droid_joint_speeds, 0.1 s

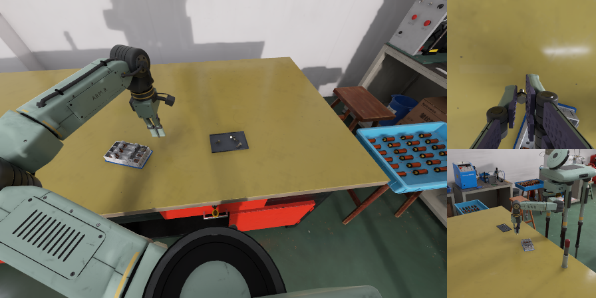R joints -70 101 85 98 -102 -93 -116, 711 175 91, 0 0 -100, -100 5 0, 9. Torso joints 577. Base. Camera 232 -8 541, 63 -7 -77, -11 -99 0

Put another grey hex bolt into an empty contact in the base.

[-0.44, -0.05, -0.07, 0.16, 0.04, -0.05, 0.13, 0.95, 0.001, 0.000, 0.000, 0.00]
